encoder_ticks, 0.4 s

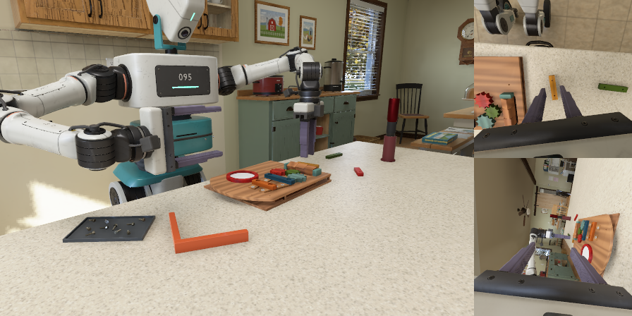R joints 65 62 -76 90 -7 62 -10, 476 -132 173, 2 100 0, 0 0 -100, 92. L joints 116 55 -119 108 -78 79 -121, 438 278 49, 0 0 -100, -19 98 0, 37. Torso joints 221. Base. Camera 1026 -543 283, -73 63 -25, 66 75 -2
2789,2757,1179,3071,1970,2757,1938,92,3372,2674,692,3280,1160,2943,674,37,221,0,0,2048

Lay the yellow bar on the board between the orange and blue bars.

2789,2757,1179,3071,1969,2757,1938,92,3362,2675,689,3281,1152,2935,672,44,221,0,0,2048
